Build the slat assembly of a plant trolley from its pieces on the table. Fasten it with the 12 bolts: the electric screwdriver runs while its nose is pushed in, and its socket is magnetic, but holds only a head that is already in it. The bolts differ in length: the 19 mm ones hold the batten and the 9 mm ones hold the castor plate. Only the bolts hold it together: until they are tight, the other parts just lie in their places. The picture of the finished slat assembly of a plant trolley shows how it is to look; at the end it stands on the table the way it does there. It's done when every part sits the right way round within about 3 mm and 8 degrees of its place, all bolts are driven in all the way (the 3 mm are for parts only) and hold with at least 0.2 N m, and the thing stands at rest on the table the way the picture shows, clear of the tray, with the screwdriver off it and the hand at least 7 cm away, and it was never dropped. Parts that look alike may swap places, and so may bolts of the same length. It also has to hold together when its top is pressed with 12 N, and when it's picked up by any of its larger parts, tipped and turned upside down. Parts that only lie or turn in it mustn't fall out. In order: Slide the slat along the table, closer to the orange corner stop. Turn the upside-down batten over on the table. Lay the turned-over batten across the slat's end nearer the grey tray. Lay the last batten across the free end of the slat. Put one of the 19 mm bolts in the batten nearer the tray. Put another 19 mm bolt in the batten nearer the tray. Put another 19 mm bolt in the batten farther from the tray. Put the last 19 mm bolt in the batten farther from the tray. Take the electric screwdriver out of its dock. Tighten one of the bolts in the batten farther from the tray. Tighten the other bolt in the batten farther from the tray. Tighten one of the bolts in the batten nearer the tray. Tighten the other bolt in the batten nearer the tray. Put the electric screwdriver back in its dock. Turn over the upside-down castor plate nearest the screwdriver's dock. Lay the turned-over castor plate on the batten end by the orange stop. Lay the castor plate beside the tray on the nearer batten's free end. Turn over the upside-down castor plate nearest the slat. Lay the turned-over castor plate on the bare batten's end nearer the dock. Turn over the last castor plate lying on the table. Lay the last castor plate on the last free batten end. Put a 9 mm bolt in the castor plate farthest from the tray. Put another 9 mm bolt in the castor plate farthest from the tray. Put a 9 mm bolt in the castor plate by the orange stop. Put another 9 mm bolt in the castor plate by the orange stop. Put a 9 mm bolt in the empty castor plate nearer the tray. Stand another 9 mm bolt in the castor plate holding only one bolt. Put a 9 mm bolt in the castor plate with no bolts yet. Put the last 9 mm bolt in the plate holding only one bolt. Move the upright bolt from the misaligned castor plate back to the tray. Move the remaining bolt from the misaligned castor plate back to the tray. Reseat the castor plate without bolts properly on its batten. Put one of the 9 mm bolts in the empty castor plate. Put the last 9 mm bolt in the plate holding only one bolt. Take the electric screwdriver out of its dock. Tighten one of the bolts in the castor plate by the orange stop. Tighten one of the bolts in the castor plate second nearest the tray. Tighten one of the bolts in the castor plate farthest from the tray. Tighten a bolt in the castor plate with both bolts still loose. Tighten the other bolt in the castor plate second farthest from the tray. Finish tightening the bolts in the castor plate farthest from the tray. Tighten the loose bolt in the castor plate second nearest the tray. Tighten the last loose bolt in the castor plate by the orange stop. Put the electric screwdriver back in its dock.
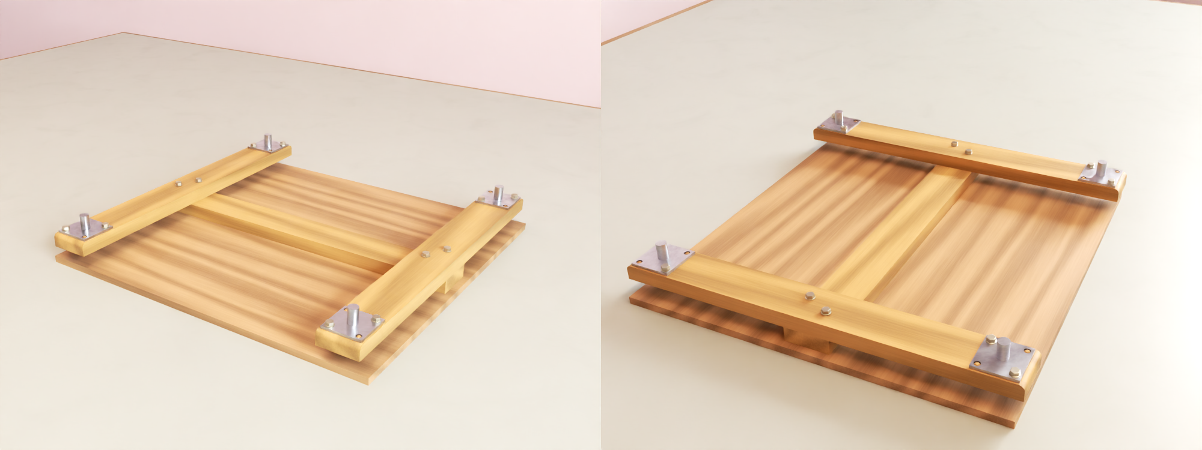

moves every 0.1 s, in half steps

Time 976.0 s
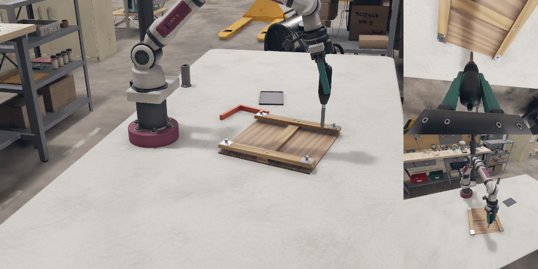C524 R587612571528596493529498596035

R444502417499520503500
R446506423499520503500
R451512430501516502500
R456514440500514500500
R467512456498510501500
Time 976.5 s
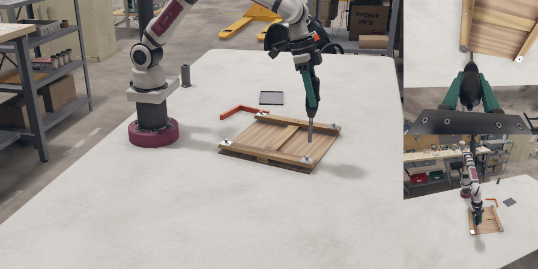C524 R574614551526596490543498590035

R479508473498506501500
R490504488
R497500497500502500500
hold
R500498500
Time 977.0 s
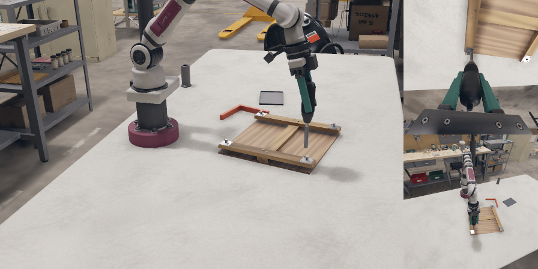C524 R571615547525596488546499589035

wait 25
R500502500
R498508501
R498516501
R498522501501500502500
R497522503
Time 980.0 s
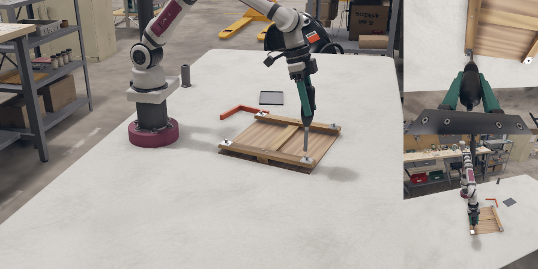C524 R571619547525596488546499589035

R499516504
R501510502
R500506500
R500504500
R500502500
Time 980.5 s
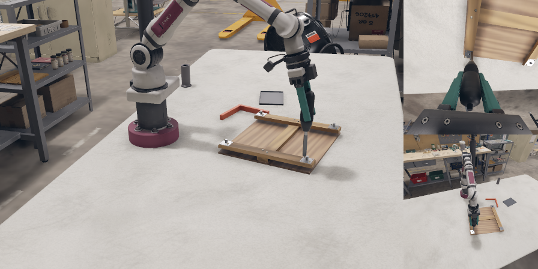C524 R571622548525596488546499589035

R500502500
R500504500
hold
R500506500
hold
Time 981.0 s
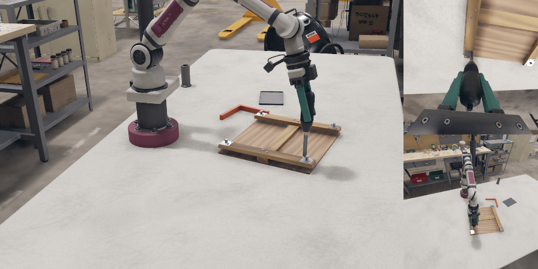C524 R571623548525596489546499589035

R498506501
R497506499
hold
R499508498
hold
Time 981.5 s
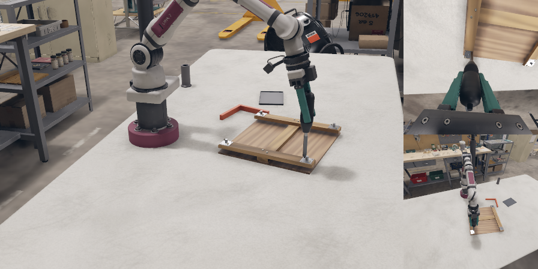C524 R571623548525596489546499589035

R500506500
R500508500
hold
hold
hold
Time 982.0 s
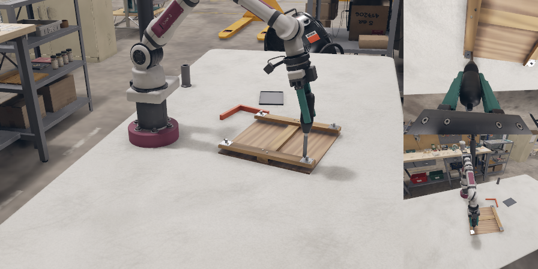C524 R571623548525596488546499589035

hold
hold
hold
hold
hold
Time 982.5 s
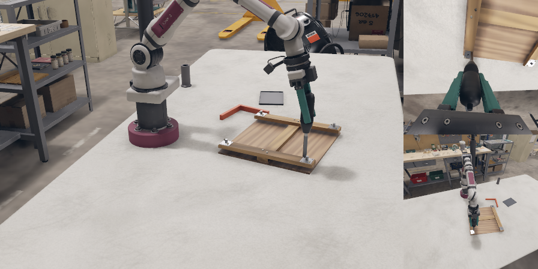C524 R571623548525596489546499589035

hold
R500506500
hold
R500508500
hold
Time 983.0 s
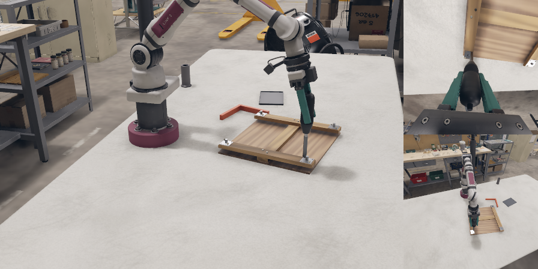C524 R571624548524596488546499589035

R498506501
hold
hold
hold
R500508500
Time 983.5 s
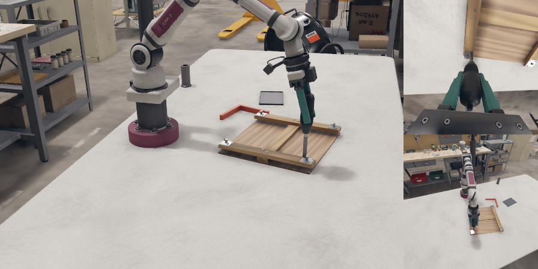C524 R571624548525596488546499589035

hold
hold
hold
hold
hold
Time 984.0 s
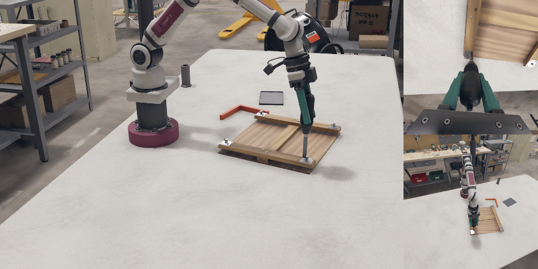C524 R571624548525596488546499589035

hold
hold
hold
hold
R500506500
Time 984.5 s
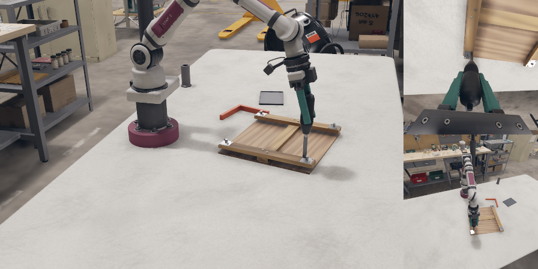C524 R571624548525596488546499589035

hold
R498508501
hold
hold
hold
hold
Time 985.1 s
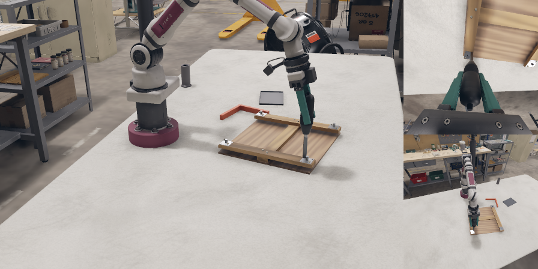C524 R571624548525596488546499589035

hold
hold
hold
R500508500
hold
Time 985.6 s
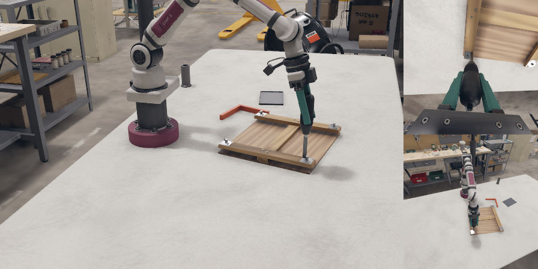C524 R571625548525596488546499589035

hold
hold
hold
hold
hold
hold
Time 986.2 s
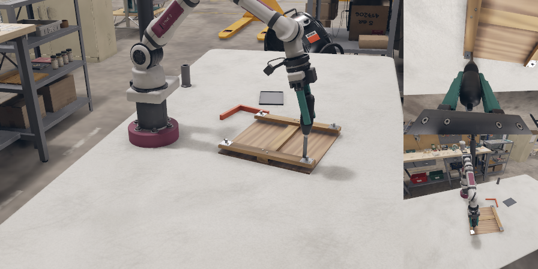C524 R571625548525596488546499589035

hold
hold
hold
hold
hold
hold
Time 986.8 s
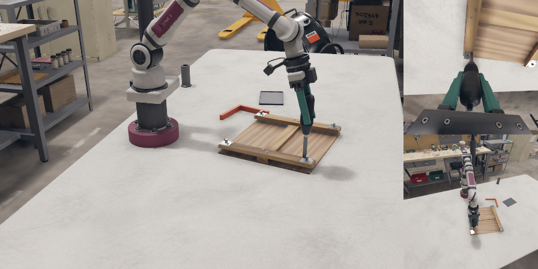C524 R571625548525596488546499589035

hold
hold
R499506503498500501500
R501502504496500501500
R504498507493500504500
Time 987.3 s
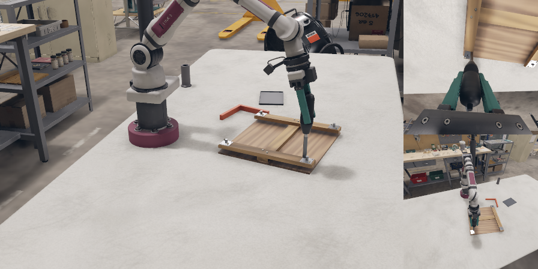C524 R571624548524596487546501589035

R507498515486500509500
R508500518482500510500
R507502517484500509500
R506500511488500508500
R500498500499500503500
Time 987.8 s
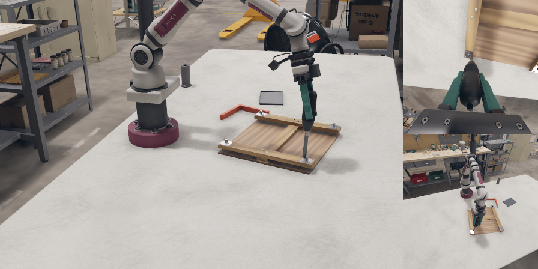C524 R573624552517595474546516588035

R495496491510500497500
R491494484517500493500
R490494482518500490500
R490492482518500490500
R491490486515500493500
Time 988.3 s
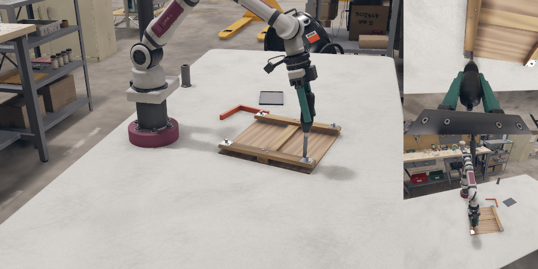C524 R571623548525596489546498589035

R496486495504500499500
R501484502496500501500
R499484504494500502500
R494486506498496501500
R485482513500486500500
